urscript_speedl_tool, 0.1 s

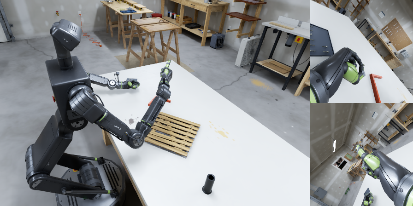R 52 574 1161, -55 -11 83, 83 -13 54, 0, tips 69 93 79, 22 39 71, 5 32 60, -11 30 58, -27 39 70. L -89 872 1418, 92 15 -36, -35 -10 -93, 0, tips 18 -40 106, 19 -53 107, 7 -44 69, -10 -41 61, -21 -40 55. Base. Camera 942, 2 59 81, 100 -4 0

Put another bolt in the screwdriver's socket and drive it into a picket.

speedl(in_tool([0.054, -0.030, 0.104, 0.20, 0.00, 0.02]), a=5) # right
rq_move(254) # right
set_thumb([0.000, 0.000, 0.000]) # right
set_index([0.000, 0.000, 0.000]) # right
set_middle([0.000, 0.000, 0.000]) # right
set_ring([0.000, 0.000, 0.000]) # right
set_little([0.000, 0.000, 0.000]) # right
speedl(in_tool([0.057, 0.161, 0.122, 0.26, 0.30, -0.11]), a=5) # left
rq_move(255) # left
set_thumb([0.000, 0.000, 0.000]) # left
set_index([0.000, 0.000, 0.000]) # left
set_middle([0.000, 0.000, 0.000]) # left
set_ring([0.000, 0.000, 0.000]) # left
set_little([0.000, 0.000, 0.000]) # left
set_base([0.000, 0.000, 0.00])
